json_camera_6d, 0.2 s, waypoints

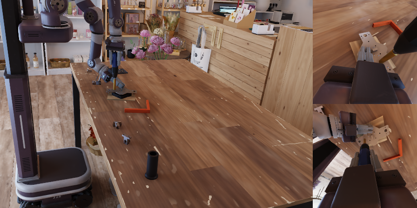R -229 -231 1636, -8 91 41, 99 13 -11, 32. L -204 -109 1734, 76 64 -15, -44 33 -83, 4. Base. Camera 1426, 7 -91 -40
{"right": {"position": [-0.229, -0.231, 1.636], "rotation": [0.153, -0.392, 0.907, 0.985, 0.132, -0.109], "gripper": 0.032}, "left": {"position": [-0.204, -0.109, 1.734], "rotation": [0.478, -0.696, -0.536, -0.445, 0.335, -0.831], "gripper": 0.004}, "base": [0.000, 0.000, 0.000]}

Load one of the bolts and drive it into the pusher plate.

{"right": {"position": [-0.229, -0.226, 1.637], "rotation": [0.153, -0.393, 0.907, 0.985, 0.129, -0.110], "gripper": 0.023}, "left": {"position": [-0.205, -0.107, 1.735], "rotation": [0.485, -0.690, -0.538, -0.444, 0.335, -0.831], "gripper": 0.007}, "base": [0.000, 0.000, 0.000]}
